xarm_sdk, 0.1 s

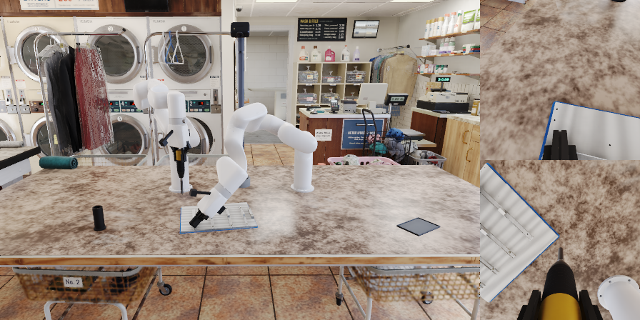R 295 -279 247, 0 2 -100, -57 -82 -1, 35. L 527 -185 39, 26 -67 -70, -93 -36 0, 0. Camera 1715 -6 627, -96 0 -27, 0 100 0
right.set_servo_cartesian([294.6, -278.6, 247.1, -179.3, 0.5, -34.9])
right.set_gripper_position(336)
left.set_servo_cartesian([526.9, -185.1, 38.8, -179.8, -45.9, -69.2])
left.set_gripper_position(0)

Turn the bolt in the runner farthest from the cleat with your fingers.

right.set_servo_cartesian([294.6, -278.6, 248.2, -179.3, 0.5, -34.9])
right.set_gripper_position(0)
left.set_servo_cartesian([523.3, -183.1, 22.9, -180.0, -45.0, -69.0])
